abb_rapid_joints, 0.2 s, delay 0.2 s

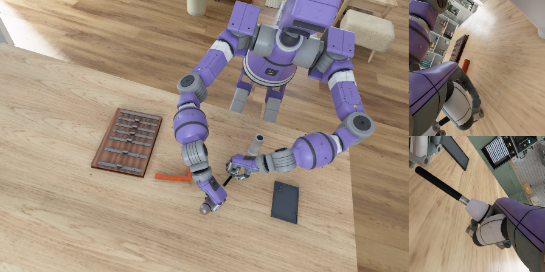R joints 103 24 -57 54 83 -57 -64, 729 -113 30, 36 -4 -93, 27 96 7, 0, tips 35 64 102, 20 38 68, 5 36 68, -9 33 62. L joints 115 25 -93 81 114 -41 -80, 579 -63 18, 37 -24 -90, 38 92 -9, 0, tips 19 -40 106, 19 -51 108, 7 -45 63, -10 -43 56. Torso joints 288. Base. Camera 1077 -156 902, -59 -5 -81, -26 96 13
T_ROB_R: MoveAbsJ [102.6,23.8,-56.8,53.8,83.2,-56.5,-64.4], vmax, fine, tool0;
T_ROB_R: g_MoveTo 0.0;
T_ROB_R: Set_thumb [35.4,64.2,102.1];
T_ROB_R: Set_index [20.1,37.7,68.0];
T_ROB_R: Set_middle [5.2,36.4,67.6];
T_ROB_R: Set_ring [-9.4,33.1,61.9];
T_ROB_L: MoveAbsJ [114.6,24.7,-93.3,80.8,114.1,-40.8,-80.3], vmax, fine, tool0;
T_ROB_L: g_MoveTo 0.0;
T_ROB_L: Set_thumb [18.6,-39.9,106.4];
T_ROB_L: Set_index [19.1,-51.5,107.9];
T_ROB_L: Set_middle [6.8,-44.7,63.1];
T_ROB_L: Set_ring [-10.4,-43.0,55.5];
Set_torso [288.4];
Set_base [0.0,0.0,0.0];

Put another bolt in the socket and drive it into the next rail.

T_ROB_R: MoveAbsJ [102.7,23.9,-56.7,54.0,83.2,-56.7,-64.3], vmax, fine, tool0;
T_ROB_R: Set_thumb [34.8,65.5,101.3];
T_ROB_R: Set_index [20.1,45.7,57.0];
T_ROB_R: Set_middle [4.9,43.4,59.6];
T_ROB_R: Set_ring [-10.1,42.1,54.7];
T_ROB_L: MoveAbsJ [92.6,26.6,-68.6,74.2,132.1,-47.3,-119.1], vmax, fine, tool0;
T_ROB_L: g_MoveTo 0.5;
T_ROB_L: Set_thumb [18.6,-50.9,99.4];
T_ROB_L: Set_index [21.1,-41.5,100.9];
T_ROB_L: Set_middle [6.7,-44.7,63.0];
T_ROB_L: Set_ring [-10.4,-43.1,56.3];
